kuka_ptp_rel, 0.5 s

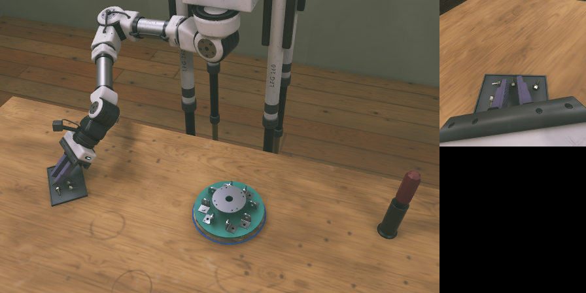R joints 102 87 -106 127 -153 62 81, 670 -327 27, 63 -45 -63, -58 -81 0, 19. Torso joints 550. Base. Camera 1236 345 869, -68 -23 -70, -31 95 -1

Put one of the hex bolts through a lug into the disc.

PTP_REL {A1 -0.43, A2 -0.67, A3 -0.34, A4 -0.68, A5 -0.65, A6 0.34, A7 0.30}
GRIP(0.0)
